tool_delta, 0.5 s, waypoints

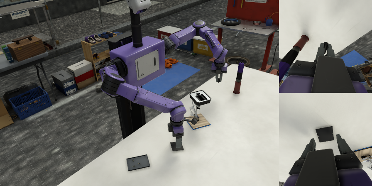R 123 888 863, 0 100 0, -9 0 100, 72. L 476 806 1324, 11 99 13, -92 5 38, 13. Base. Camera 1700, -5 55 83, 100 9 0

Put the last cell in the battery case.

R500500500 L673530380494511453496 B500500500
